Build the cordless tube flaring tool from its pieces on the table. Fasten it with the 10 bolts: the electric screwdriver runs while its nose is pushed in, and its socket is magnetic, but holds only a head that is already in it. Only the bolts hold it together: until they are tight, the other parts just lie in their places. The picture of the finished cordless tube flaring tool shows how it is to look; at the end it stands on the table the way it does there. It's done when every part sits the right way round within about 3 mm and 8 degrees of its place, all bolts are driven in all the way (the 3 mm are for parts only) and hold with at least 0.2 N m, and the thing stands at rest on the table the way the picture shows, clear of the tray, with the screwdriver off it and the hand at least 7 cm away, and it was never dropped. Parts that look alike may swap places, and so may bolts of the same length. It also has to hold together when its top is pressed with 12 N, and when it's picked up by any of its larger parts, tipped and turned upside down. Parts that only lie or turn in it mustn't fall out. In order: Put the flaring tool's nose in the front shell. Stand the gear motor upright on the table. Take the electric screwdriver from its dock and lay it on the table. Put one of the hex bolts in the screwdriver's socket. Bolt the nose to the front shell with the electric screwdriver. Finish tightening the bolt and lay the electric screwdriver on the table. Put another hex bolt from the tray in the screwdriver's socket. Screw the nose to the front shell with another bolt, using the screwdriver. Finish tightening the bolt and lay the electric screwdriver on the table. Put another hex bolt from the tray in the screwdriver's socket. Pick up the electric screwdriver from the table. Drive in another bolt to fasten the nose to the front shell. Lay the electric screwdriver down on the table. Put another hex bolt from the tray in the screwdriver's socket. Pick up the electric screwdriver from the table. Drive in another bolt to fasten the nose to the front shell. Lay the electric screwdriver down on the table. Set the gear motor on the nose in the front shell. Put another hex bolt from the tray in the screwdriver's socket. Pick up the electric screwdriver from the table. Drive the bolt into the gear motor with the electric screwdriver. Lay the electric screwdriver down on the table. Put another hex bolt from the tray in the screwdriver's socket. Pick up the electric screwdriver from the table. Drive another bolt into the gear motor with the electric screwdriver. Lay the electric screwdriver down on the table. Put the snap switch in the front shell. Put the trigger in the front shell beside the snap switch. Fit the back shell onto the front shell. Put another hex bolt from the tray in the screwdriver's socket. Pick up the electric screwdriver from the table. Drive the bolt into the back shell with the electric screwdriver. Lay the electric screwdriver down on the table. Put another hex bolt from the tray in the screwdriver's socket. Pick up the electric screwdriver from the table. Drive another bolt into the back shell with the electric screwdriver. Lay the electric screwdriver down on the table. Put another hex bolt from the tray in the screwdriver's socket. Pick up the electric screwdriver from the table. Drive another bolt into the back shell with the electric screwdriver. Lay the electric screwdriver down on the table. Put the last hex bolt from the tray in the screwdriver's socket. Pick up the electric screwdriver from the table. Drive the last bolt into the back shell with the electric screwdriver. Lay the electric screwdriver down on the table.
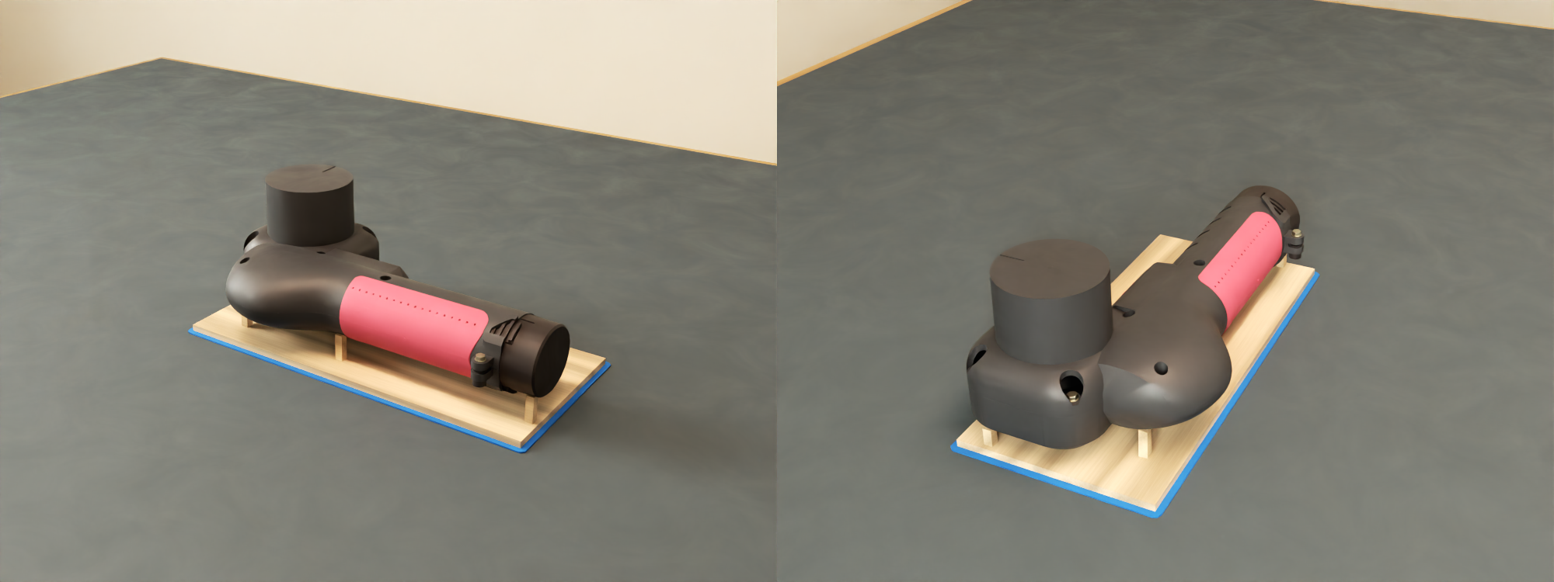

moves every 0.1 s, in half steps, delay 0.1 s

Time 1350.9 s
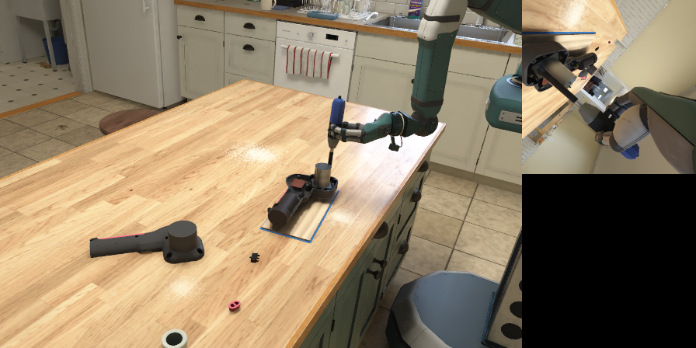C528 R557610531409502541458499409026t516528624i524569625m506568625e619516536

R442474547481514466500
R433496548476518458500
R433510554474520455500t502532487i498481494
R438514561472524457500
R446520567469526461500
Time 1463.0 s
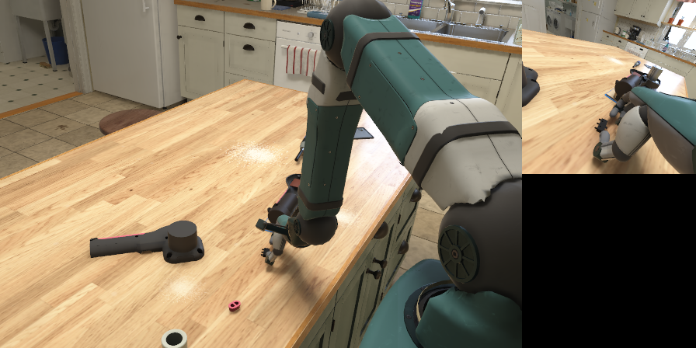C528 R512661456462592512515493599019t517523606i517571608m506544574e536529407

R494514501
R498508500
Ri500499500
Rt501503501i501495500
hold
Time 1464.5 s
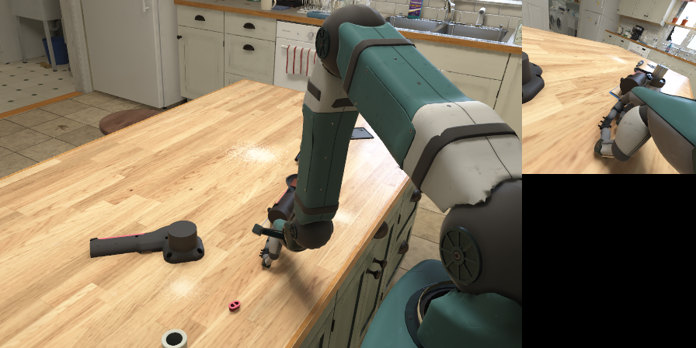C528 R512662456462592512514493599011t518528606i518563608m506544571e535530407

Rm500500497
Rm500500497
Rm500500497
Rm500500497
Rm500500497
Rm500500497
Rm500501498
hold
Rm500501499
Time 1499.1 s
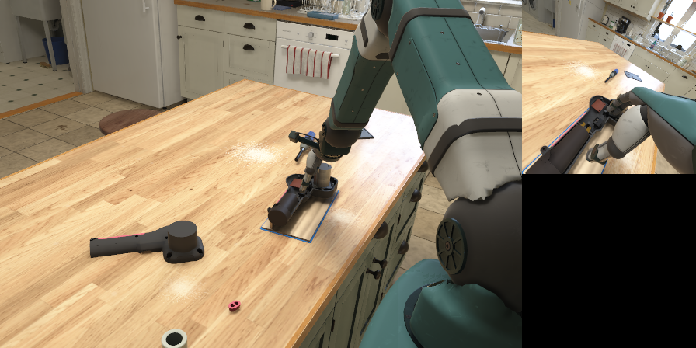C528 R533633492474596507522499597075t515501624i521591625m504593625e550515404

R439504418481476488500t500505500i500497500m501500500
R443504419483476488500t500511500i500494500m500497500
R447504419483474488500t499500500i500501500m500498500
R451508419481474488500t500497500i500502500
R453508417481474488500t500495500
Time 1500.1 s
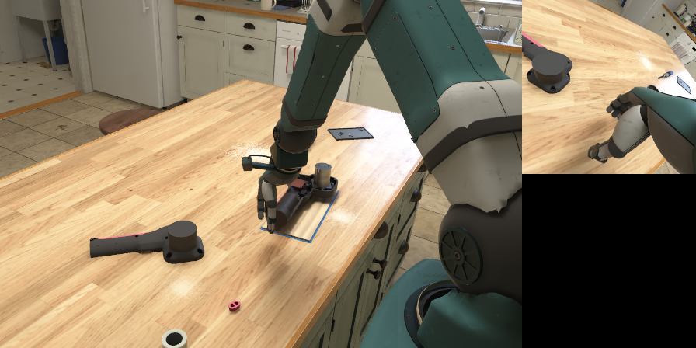C528 R509636449501595470479529593069t515505624i521589625m504589625e535503392

R462510410479466486500
R464510408477464484500
R466512405475462484500
R469514403476460482500
R472520413477462484500
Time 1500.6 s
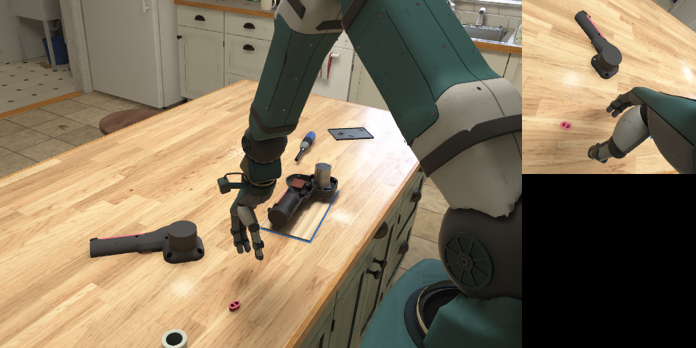C528 R502638427522588458459548578069t515505624i521589625m504589625e528503388

R478528436485472489500
R484536458492484495500
R490534475496492498500
R495524488
R496512496500498500500
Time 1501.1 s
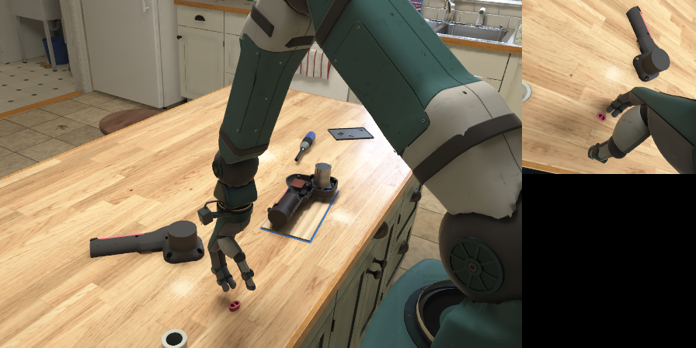C528 R497645411539580454448560561069t515505624i521589625m504589625e519507387

hold
hold
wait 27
R502508502500502500500
R502526504500508500500
R501534506500510500500
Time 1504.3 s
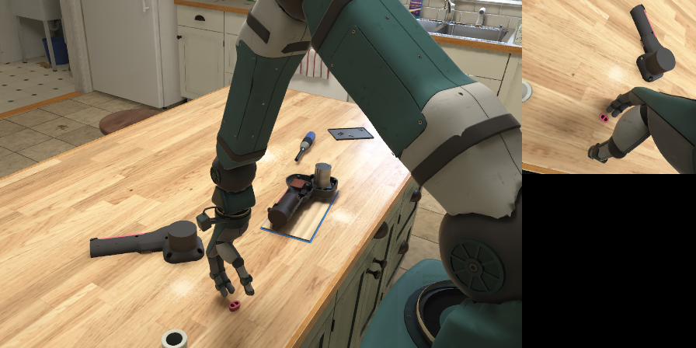C528 R497647411539580454448560561069t515505624i521589625m504589625e517510388

R500524504
R502512498
R507504491
R511500487500492500500
R513500489500474500500
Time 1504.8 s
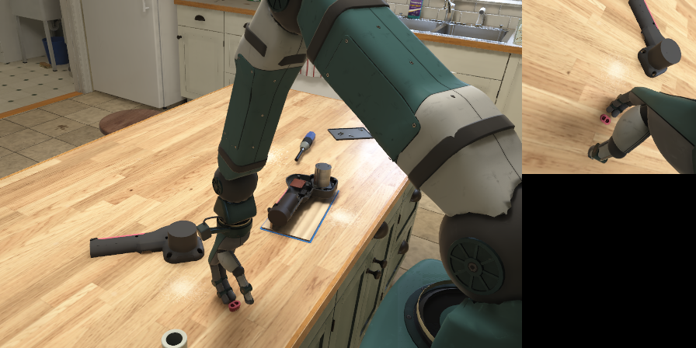C528 R497652411537580453451560563069t515505624i521589625m504589625e517513390

R511500491500458500500
R511500493500452500500i500501500
R510500495500450500500
R510498497500448500500
R510500499500448500500
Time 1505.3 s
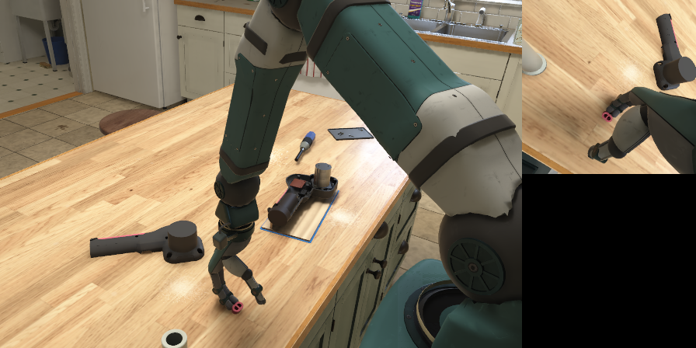C528 R501652410552580471430560540070t515505624i521590625m504589625e517511388

R508500499500450500500
R508500499498454498500
R510498499498464498500
R508492499500476500500
R504480500
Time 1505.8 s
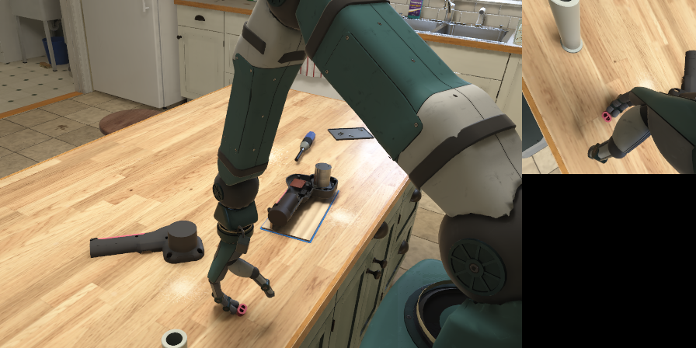C528 R504651410560580493421560510070t515505624i521590625m504589625e516510387

R500472500500496500500
R500472502
R500480500
R500486500
R500490500
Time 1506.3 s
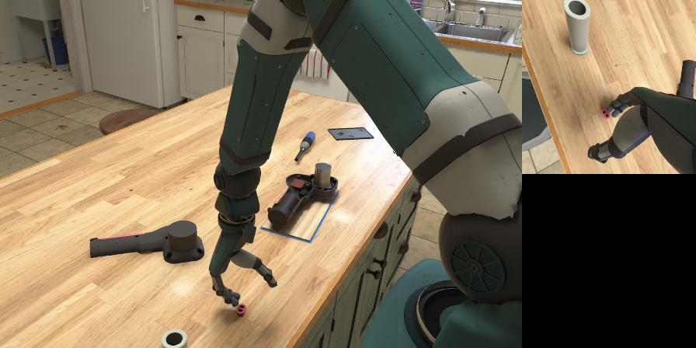C528 R504646410560580495420560507070t515505624i521590625m504589625e518506385

hold
hold
hold
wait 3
Rt500497500i499503500m500492498
Rt500492500i497509500m500471486
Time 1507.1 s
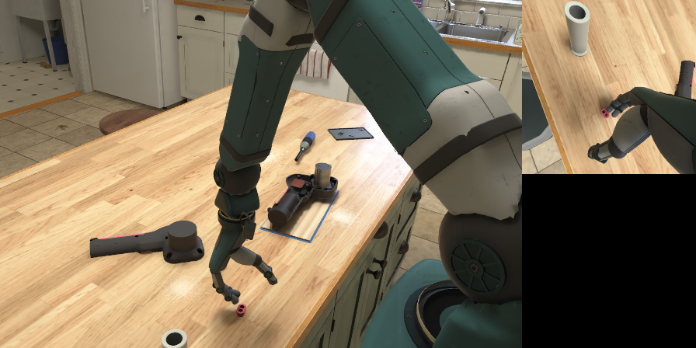C528 R504645410560580495420560507070t515504624i521590625m504587625e518505385

Rt500487499i495513499m501460468
Rt500486498i495512498m502466457
Rm502483464
Rt500495499i499503499
hold
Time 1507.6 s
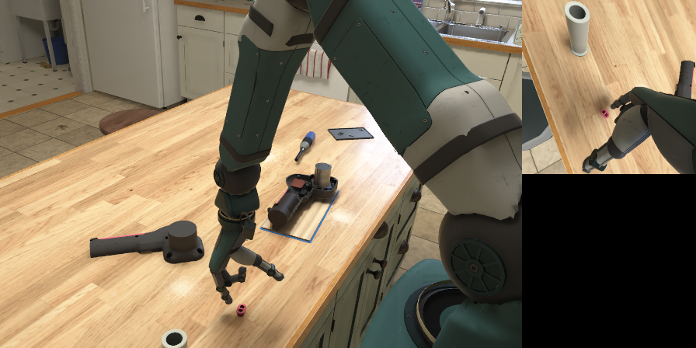C528 R504645410560580495420560507071t515488623i515605624m506544577e518505385

hold
Rm500500499
hold
R500494500502504500500t500516502i500484501
R504480498504510502500t500517499i500482497
R508476499507520507500t500516497i500484495
R510492499513534511500t500510491i501486483
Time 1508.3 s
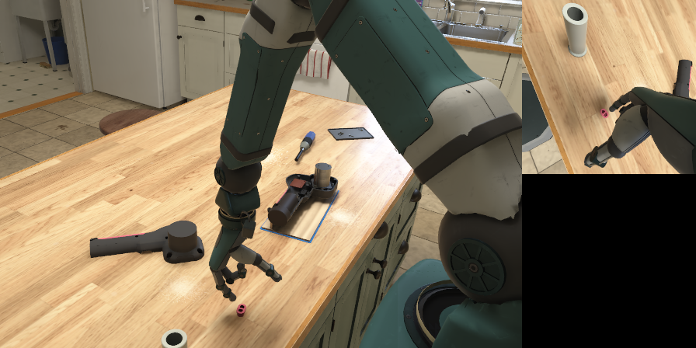C528 R504642410558581493420559512049t515502624i515589623m506544574e520502383

R510508501515544515500t501512484i501489486
R508514501517548518500t501511486i501490490
R508514499516548520500t501511491i500497498
R510514499516548522500t500503497i500497500
R510514499514546523500t500502499i500499500
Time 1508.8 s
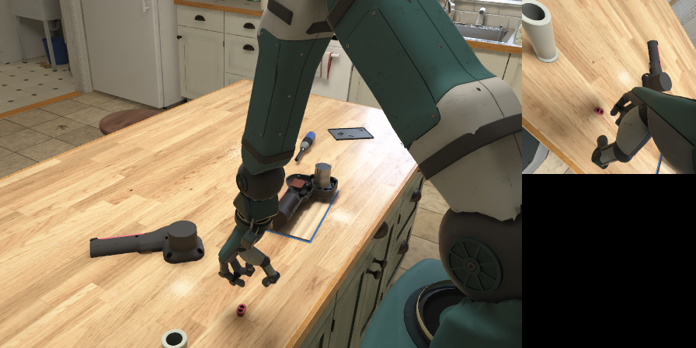C528 R506644410543589485424545547026t516518607i516574608m506544574e523501384

R510516499514546523500t500502499i501496499m500500499
R510516499514546525500t500507498i501493497m500500497
R508514497514544527500t501510497i502490496
R508514497511544529500t500500501i499502501m500500501
R508516499511544529500
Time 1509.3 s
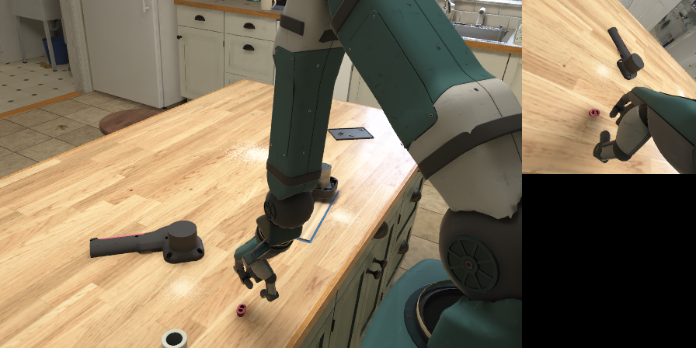C528 R507649409513598485446520582013t517527604i518566605m506544572e524504388

R508516499509542531500
R508516499509540533500
R508516499509540535500t500499500i500501500
R508518499509540537500
R510518499509538537500
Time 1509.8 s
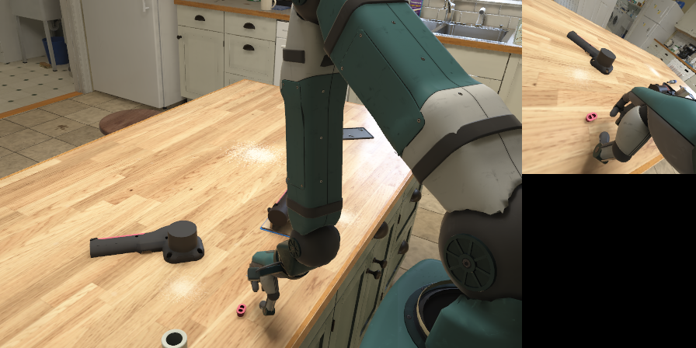C528 R508652409483598493474503596021t516522607i517572608m506544574e523513394

R510520497509536539500
R508520497508534541500
R508520499508534543500
R508518499506530541500
R506516499505524535500
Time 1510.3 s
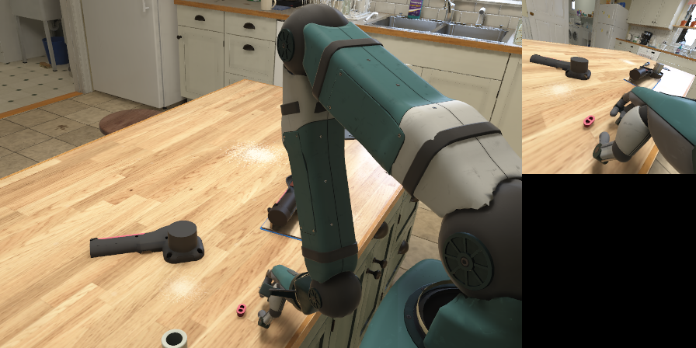C528 R509656409450586510507493599021t516522607i517573608m506544574e521532403

R504512498504516526500
R502510498504512520500
R502506498503508514500
hold
hold
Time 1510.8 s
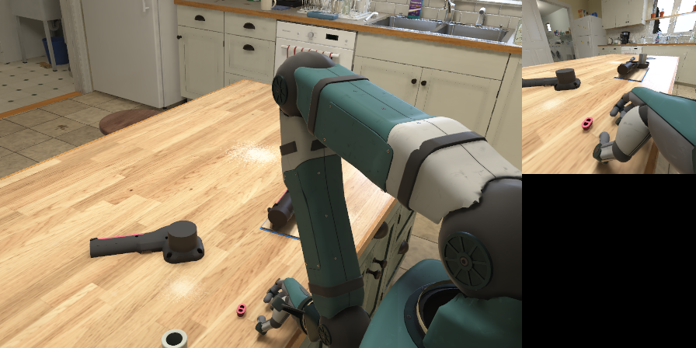C528 R509659409434572521524493597021t516522607i517573608m506544574e521546405

hold
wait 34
R494500501502500504500
R484500501503502512500
R472500503506502523500
R461502507507502529500
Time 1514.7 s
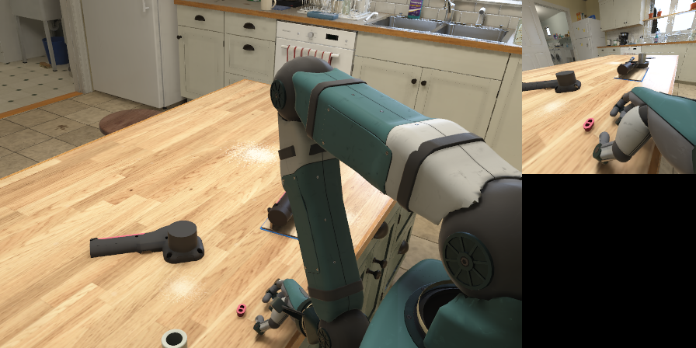C528 R507659409430568523525493597021t516522607i517573608m506544574e519550405

R459508508507500529500
R467516507504500520500
R480518504503498510500
R490514501
R496510500
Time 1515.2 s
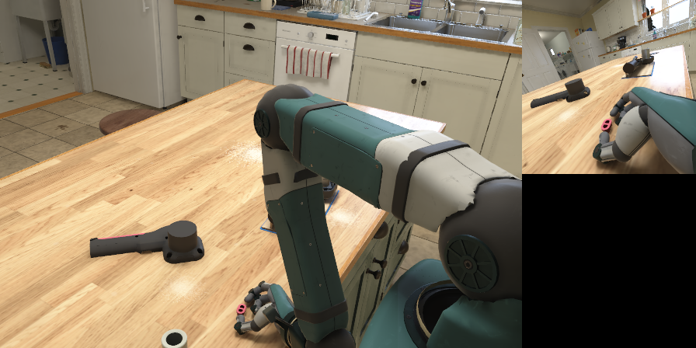C528 R498661411419553526526493596022t517522607i517573608m506544574e514558402

R498508502500500500500
R500506502t499505500i500495500
hold
Ri500495500
Ri501495500m500499500
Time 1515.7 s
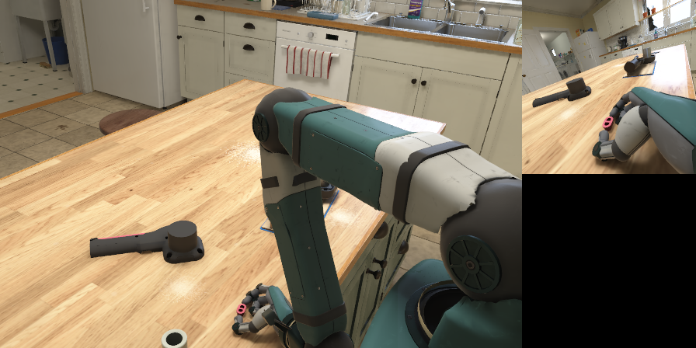C528 R498661411419553525526493596018t518524607i517569608m506544574e514558402

Ri501495500
Rt499503499i501495500
Rt498499499i500495500
Rt499500500i500499500
Rt499503499i500499499m500500499
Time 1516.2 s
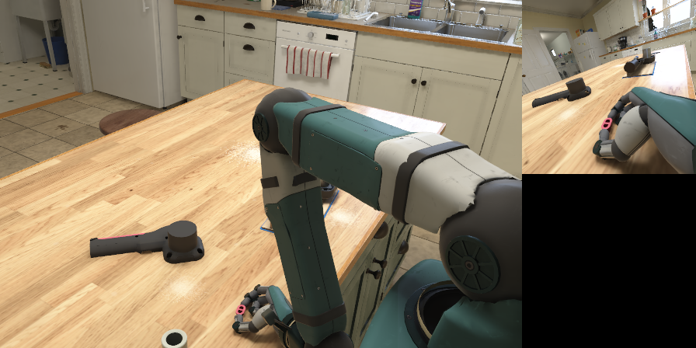C528 R498661411419553526526493596013t518525607i518563608m506543574e514558402

Rm500500497
Rt498504499i500498499
Ri500497499m500500497
Rm500500497
hold
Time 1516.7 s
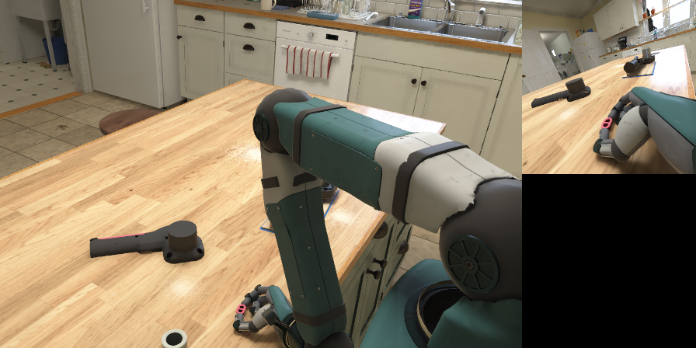C528 R498661411419553526526493596011t519527607i518563608m506544572e514559402

Rm501500497
hold
hold
hold
Rm500499498
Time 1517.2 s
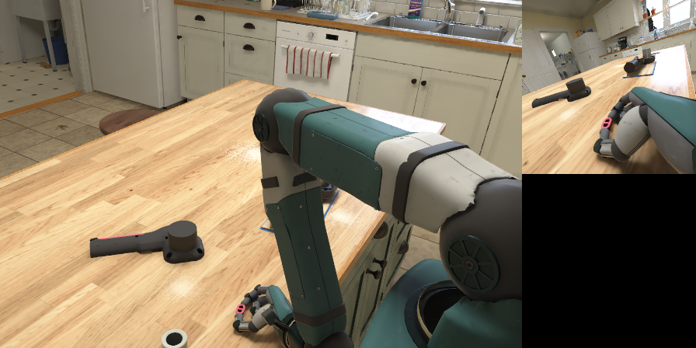C528 R498661411419553526526492596012t519527607i518563608m506545569e514559402

hold
hold
hold
hold
R500502500498500498500
R498494502497498492500
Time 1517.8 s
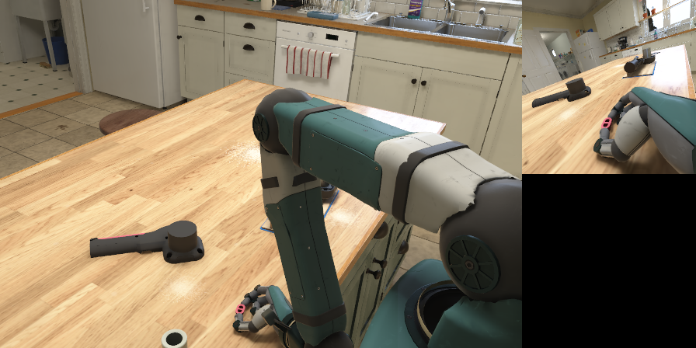C528 R498661411419553526526493596011t519527607i518563608m506544568e514559402

R496486504497494484500
R491486505495488469500
R490490505492482459500t500501499
R490494505494476453500
R491496505496474453500
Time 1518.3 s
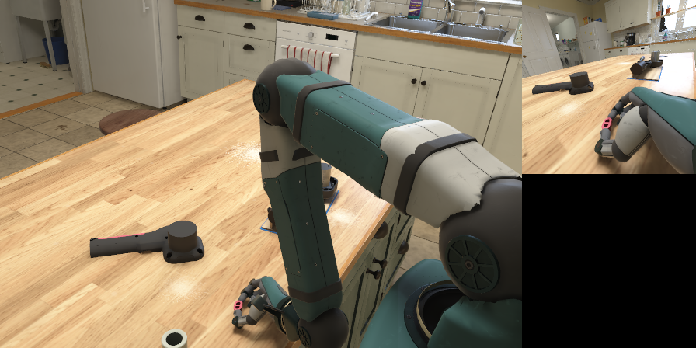C528 R497660412432572515514493599011t517527606i518563608m506544567e514541401

R491496505498470454500
R491496505500468456500
R491498505504466458500
R491498505505464462500
R492498503507462464500
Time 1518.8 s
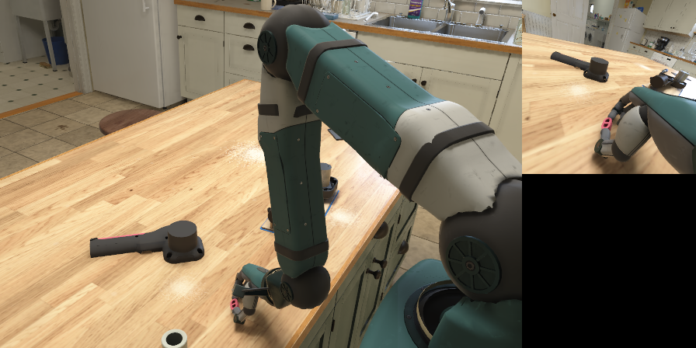C528 R496660413463593501483492598011t517527606i518563608m506544567e515527397

R490498503509462465500
R490498505513460467500
R490498505515458469500
R492500501517458471500
R492500501518460474500
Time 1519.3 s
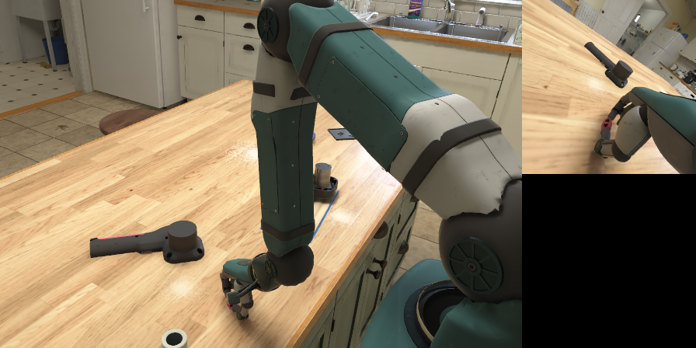C528 R495660414489599503451492587011t517527606i518563608m506544567e514522394

R492498501520460476500
R492498501522458476500
R492500499526458478500
R494502499526462480500
R496508500521470486500t501501500
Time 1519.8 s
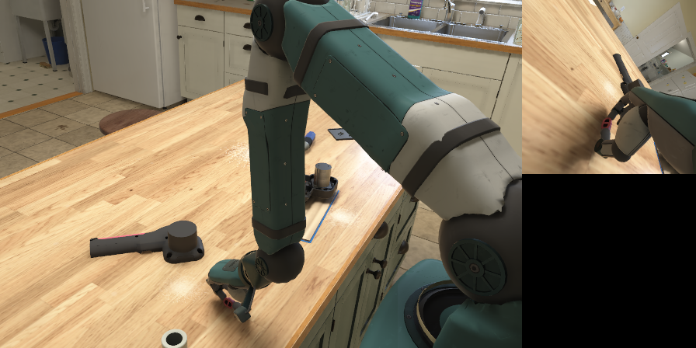C528 R494660415508597522421492561011t517527606i518563608m506544567e512522392

R496512500515480489500
R498512500509490495500
R498508502t500501499
R500506502
hold
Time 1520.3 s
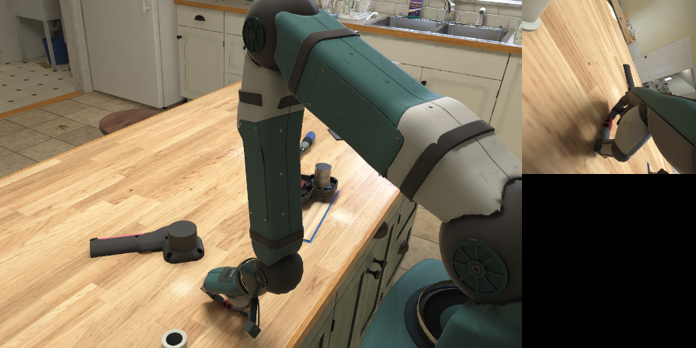C528 R493661416511593535412493547011t518527606i518563608m506544567e510525392

hold
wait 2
R500504500500500500500
Ri500499500
Rt500499500i500501500
Rt500496501i500503500
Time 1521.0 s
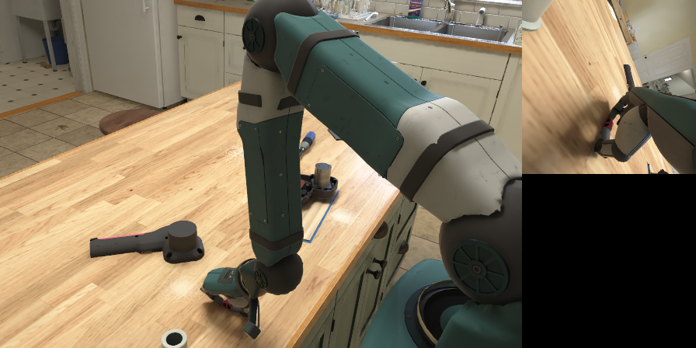C528 R493661415511593535412493546011t518528606i518563608m506544567e510525392

Rt500495502i500504500
Rt500496501
Rt500496500
Rt499496500
hold
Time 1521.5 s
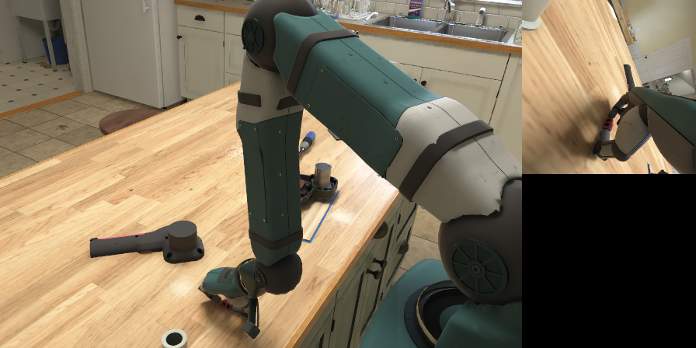C528 R493662416511593535412493546016t518525606i518568608m506544567e510525392

Rt500497501
Rt500497501
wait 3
Rt500497502
R500494500498502502500
R500484500496506504500
R502474502489514507500t500501501i499502500m500500501
